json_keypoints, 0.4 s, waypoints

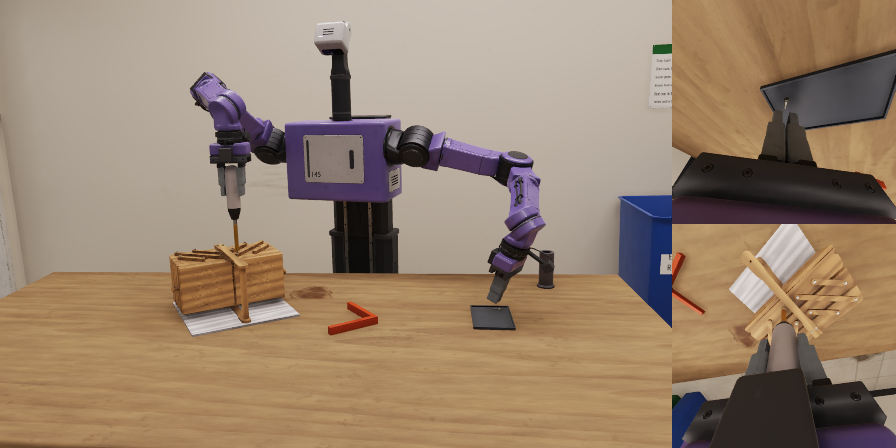R 527 -110 1077, 1 0 -100, 26 -96 1, 35. L 355 529 800, -10 -34 -94, 97 -26 -1, 7. Base. Camera 1859 765 1324, -89 -39 -21, -40 92 -4
{"right": {"points": [526.2, -109.7, 1196.6, 519.5, -83.4, 1076.4, 534.1, -136.9, 1076.7]}, "left": {"points": [366.9, 569.0, 912.1, 368.2, 525.3, 799.6, 342.5, 532.3, 799.8]}, "base": [0.0, 0.0, 0.000]}

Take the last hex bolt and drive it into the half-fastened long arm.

{"right": {"points": [525.8, -109.7, 1197.5, 523.7, -99.7, 1077.5, 529.4, -120.3, 1077.6]}, "left": {"points": [364.3, 568.8, 891.9, 368.8, 525.2, 779.3, 341.1, 531.1, 779.5]}}
